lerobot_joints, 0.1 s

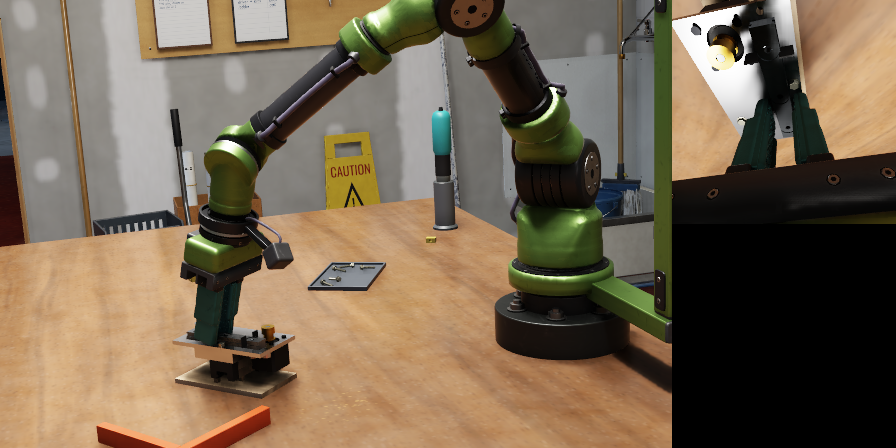R joints -44 39 -54 108 20 46 10, 443 -23 69, 18 -19 -97, 71 70 0, 20. Camera 561 1185 455, -22 -95 -22, -97 24 -7
{"j1.pos": -43.9, "j2.pos": 39.1, "j3.pos": -53.6, "j4.pos": 108.0, "j5.pos": 19.8, "j6.pos": 45.7, "j7.pos": 10.0, "grip.pos": 21}

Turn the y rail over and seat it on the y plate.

{"j1.pos": -43.8, "j2.pos": 39.2, "j3.pos": -53.4, "j4.pos": 108.1, "j5.pos": 20.1, "j6.pos": 45.4, "j7.pos": 9.9, "grip.pos": 31}
